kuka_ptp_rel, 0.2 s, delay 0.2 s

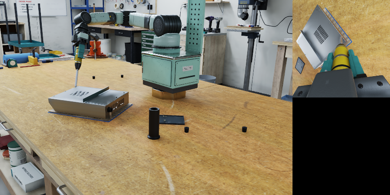R joints 97 85 90 107 114 -65 -170, 396 -292 973, 35 37 -86, 1 -92 -39, 36. Camera 1094 1133 1217, -61 -74 -29, -78 63 1

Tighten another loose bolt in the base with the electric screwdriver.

PTP_REL {A1 -0.07, A2 -0.24, A3 0.08, A4 -0.03, A5 0.11, A6 -0.18, A7 0.14}
GRIP(25.9)
